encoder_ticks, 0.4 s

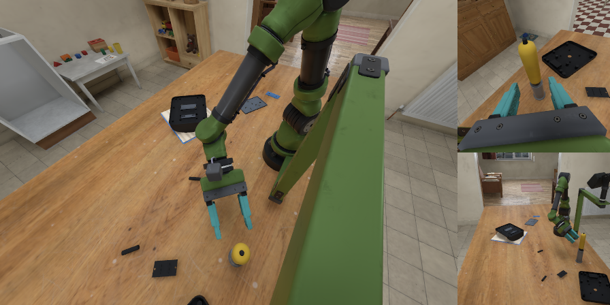R joints -54 13 1 132 -83 -70 -119, 40 374 162, -61 60 -52, 71 71 -1, 59. Camera 16 436 537, 29 -51 -81, -87 -49 0
1434,2195,2055,3547,1100,1250,696,59

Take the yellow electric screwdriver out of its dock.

1428,2200,2058,3545,1103,1257,686,59
